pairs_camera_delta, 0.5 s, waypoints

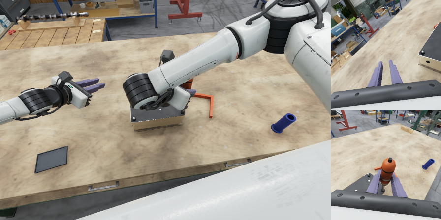R 80 -72 534, 51 -13 85, 76 53 -38, 32. L -288 -116 646, 29 -36 89, 81 59 -3, 22. Base. Head -16 55. Camera 1367, 0 -58 -81

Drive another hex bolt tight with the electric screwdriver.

R: position x=+2 y=+3 z=+4 rotation rx=+0.0 ry=-0.6 rz=-0.6 grip=-32 | L: position x=+0 y=+0 z=+1 rotation rx=-0.4 ry=+0.2 rz=-0.2 | base forward=+0 left=+0 turn_left=+0.0 | head pan=+0.1 tilt=+0.0
